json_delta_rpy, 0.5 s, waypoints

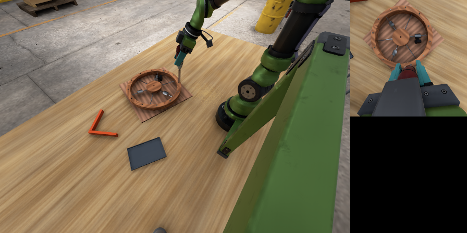R 355 -8 181, 33 24 -91, 61 -79 1, 39. Camera 23 444 534, 34 -44 -83, -79 -61 0

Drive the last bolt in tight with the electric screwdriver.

{"arm": {"position": {"x": 0.9, "y": -0.8, "z": -14.9}, "rotation": {"roll": 0.6, "pitch": -0.8, "yaw": 0.0}, "grip": 0.31}}
